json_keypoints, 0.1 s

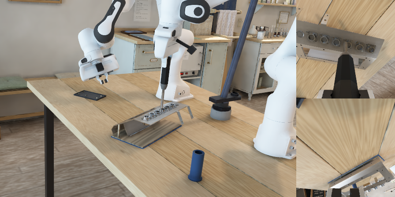R 462 -385 120, -15 59 -79, -92 20 33, 10. L 435 81 318, 1 -1 -100, 81 58 0, 28. Camera 1229 1118 595, -54 -78 -31, -83 55 8
{"right": {"points": [480.4, -455.9, 215.4, 475.9, -387.9, 115.5, 448.7, -382.0, 125.1]}, "left": {"points": [434.1, 82.4, 438.4, 454.4, 95.3, 318.4, 415.5, 67.4, 318.4]}}

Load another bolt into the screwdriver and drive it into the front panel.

{"right": {"points": [481.9, -469.2, 214.4, 481.4, -407.0, 110.7, 451.9, -409.8, 113.5]}, "left": {"points": [434.4, 82.5, 439.2, 443.2, 87.3, 319.2, 427.0, 75.6, 319.3]}}
